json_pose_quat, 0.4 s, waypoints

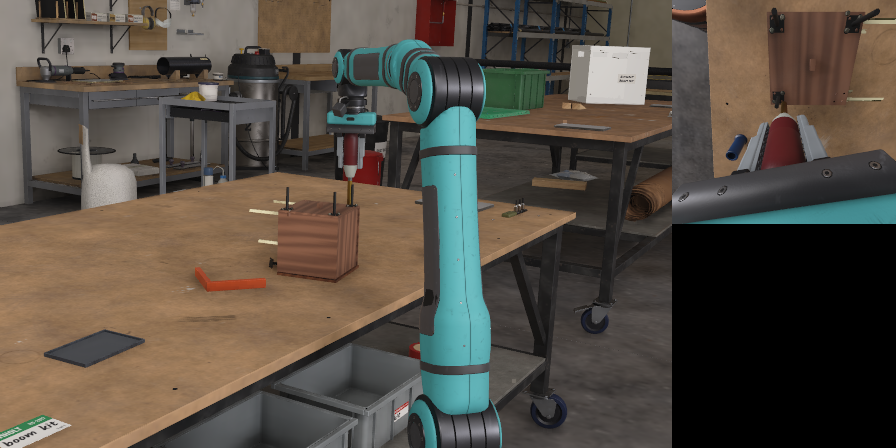R 559 -454 255, -1 -1 -100, 91 41 -1, 35. Base. Camera -501 1337 555, 51 -83 -21, -85 -53 3
{"arm": {"position": [0.559, -0.454, 0.255], "rotation": [0.001, -0.545, -0.839, 0.004], "gripper": 0.035}, "base": [0.000, 0.000, 0.000]}

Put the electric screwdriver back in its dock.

{"arm": {"position": [0.556, -0.461, 0.259], "rotation": [0.003, -0.548, -0.836, -0.044], "gripper": 0.000}}
